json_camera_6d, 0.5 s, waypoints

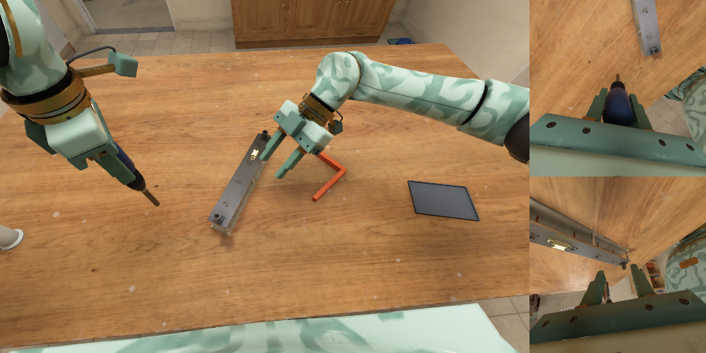R 18 -27 473, -57 72 39, 57 69 -44, 45. L -231 -16 356, 1 54 84, 58 69 -44, 37. Base. Camera 514, 0 -54 -84
{"right": {"position": [0.018, -0.027, 0.473], "rotation": [0.589, 0.032, 0.808, 0.570, 0.692, -0.443], "gripper": 0.045}, "left": {"position": [-0.231, -0.016, 0.356], "rotation": [0.817, -0.492, 0.301, 0.577, 0.686, -0.443], "gripper": 0.037}, "base": [0.000, 0.000, 0.000]}

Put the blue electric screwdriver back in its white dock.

{"right": {"position": [0.105, -0.063, 0.437], "rotation": [0.608, 0.012, 0.794, 0.572, 0.686, -0.449], "gripper": 0.074}, "left": {"position": [-0.351, -0.009, 0.336], "rotation": [0.816, -0.489, 0.307, 0.578, 0.686, -0.442], "gripper": 0.027}, "base": [0.000, 0.000, 0.000]}
